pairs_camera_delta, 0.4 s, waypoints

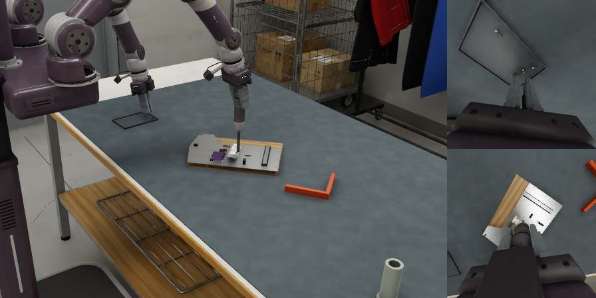R 58 -151 1741, 20 81 56, 55 38 -74, 36. L -293 -152 2083, 16 91 39, 29 -42 86, 11. Base. Camera 845, 2 -89 -45

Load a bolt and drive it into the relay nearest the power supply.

R: position x=-1 y=+4 z=+2 rotation rx=+0.3 ry=+0.0 rz=+0.0 grip=-10 | L: position x=-3 y=+8 z=+5 rotation rx=-0.8 ry=+1.2 rz=-2.3 | base forward=+0 left=+0 turn_left=+0.0
